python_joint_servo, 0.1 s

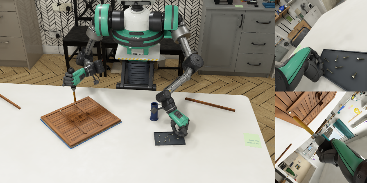R joints 4 27 -18 127 -55 -89 -30, 431 -385 179, -1 -100 -3, 98 -1 -18, 0, tips 36 65 102, 20 37 70, 5 35 70, -9 29 67, -21 28 67. L joints 56 28 -58 70 9 -85 90, 636 266 -1, 7 9 -99, -60 -79 -12, 0, tips 18 -39 106, 19 -53 108, 7 -45 63, -10 -42 57, -22 -42 52. Torso joints 232. Base. Camera 1854 163 1027, -84 -8 -53, -9 100 0
right.servo_j([0.070, 0.468, -0.311, 2.214, -0.963, -1.557, -0.516])
right.gripper.move(0.000)
right.move_thumb(0.036, 0.065, 0.102)
right.move_index(0.020, 0.037, 0.070)
right.move_middle(0.005, 0.035, 0.070)
right.move_ring(-0.009, 0.029, 0.067)
right.move_little(-0.021, 0.028, 0.067)
left.servo_j([0.984, 0.481, -1.010, 1.225, 0.160, -1.477, 1.575])
left.gripper.move(0.000)
left.move_thumb(0.018, -0.039, 0.106)
left.move_index(0.019, -0.053, 0.108)
left.move_middle(0.007, -0.045, 0.063)
left.move_ring(-0.010, -0.042, 0.057)
left.move_little(-0.022, -0.042, 0.052)
torso.move(0.232)
base.move(0.000, 0.000, 0.000)

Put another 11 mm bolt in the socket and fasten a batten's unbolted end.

right.servo_j([0.071, 0.466, -0.309, 2.218, -0.959, -1.559, -0.518])
right.move_thumb(0.034, 0.070, 0.099)
right.move_index(0.020, 0.043, 0.056)
right.move_middle(0.005, 0.043, 0.056)
right.move_ring(-0.011, 0.040, 0.050)
right.move_little(-0.022, 0.041, 0.048)
left.servo_j([0.982, 0.486, -1.008, 1.237, 0.162, -1.485, 1.573])
left.move_thumb(0.019, -0.042, 0.105)
left.move_index(0.020, -0.049, 0.106)
left.move_ring(-0.010, -0.042, 0.056)
left.move_little(-0.021, -0.041, 0.052)
